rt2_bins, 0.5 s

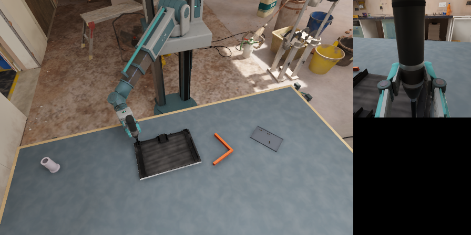R 647 -357 176, 96 26 -1, 26 -96 0, 34. Base. Camera 1177 -277 909, -59 14 -79, 27 96 -3

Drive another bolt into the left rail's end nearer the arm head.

0 128 128 127 128 128 128 255 128 128 128
